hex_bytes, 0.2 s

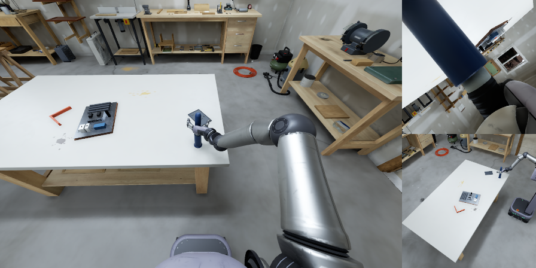R -12 514 522, -2 10 99, -99 12 -3, 81, tips 12 -11 103, 17 88 105, 3 89 105, -10 90 102. Base. Head 0 50. Camera 1411, 0 76 65, 100 0 0

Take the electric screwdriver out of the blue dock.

7FF7FD804800800800000800800800800800800800800800800800800800800800800800
